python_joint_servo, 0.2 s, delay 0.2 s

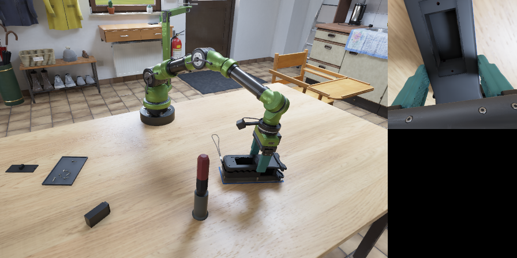R joints 26 59 -7 49 -24 91 -78, 494 -281 65, -9 -1 -100, -35 94 2, 73. Camera 453 -982 584, -22 83 -52, 96 28 3
arm.servo_j([0.449, 1.037, -0.114, 0.848, -0.427, 1.586, -1.357])
arm.gripper.move(0.073)

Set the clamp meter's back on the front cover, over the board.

arm.servo_j([0.449, 1.047, -0.112, 0.847, -0.424, 1.576, -1.351])
arm.gripper.move(0.063)
